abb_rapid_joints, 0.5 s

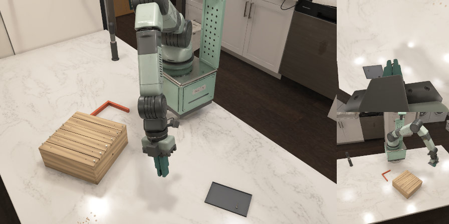R joints -33 46 14 99 0 20 16, 385 390 158, 8 32 -95, 44 -86 -25, 6. Camera 762 914 913, -48 -62 -62, -79 61 0
MoveAbsJ [-33.5,46.4,14.3,98.5,0.3,20.1,16.0], vmax, fine, tool0;
g_MoveTo 6.1;

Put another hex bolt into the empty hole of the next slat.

MoveAbsJ [-13.9,44.3,21.1,110.5,-1.9,1.6,6.2], vmax, fine, tool0;
g_MoveTo 0.1;
